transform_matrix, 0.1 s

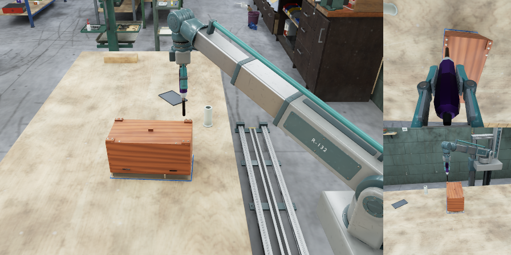R 545 -553 346, -2 0 -100, -7 100 0, 29. Base. Camera 537 599 899, -2 -84 -55, -100 2 0
matrix: -0.998 -0.065 -0.020 0.545 -0.065 0.998 0.000 -0.553 0.020 0.002 -1.000 0.346; gripper: 0.029
base: 0.000 0.000 0.000

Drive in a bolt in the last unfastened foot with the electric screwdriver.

matrix: -0.998 -0.065 -0.020 0.539 -0.065 0.998 0.001 -0.555 0.020 0.002 -1.000 0.342; gripper: 0.000
